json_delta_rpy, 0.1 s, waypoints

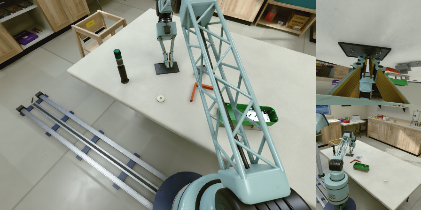R 776 173 30, -78 -14 -61, 17 -98 0, 6. Base. Head 2 57. Camera 50 213 664, 55 2 -84, 4 -100 0

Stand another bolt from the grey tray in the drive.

{"arm": {"position": {"x": -0.4, "y": -3.5, "z": 27.1}, "rotation": {"roll": 0.0, "pitch": -0.3, "yaw": -0.4}}, "base": {"forward": -0.3, "left": -0.1, "turn_left": 0.0}, "head": {"pan": -0.5, "tilt": -0.1}}
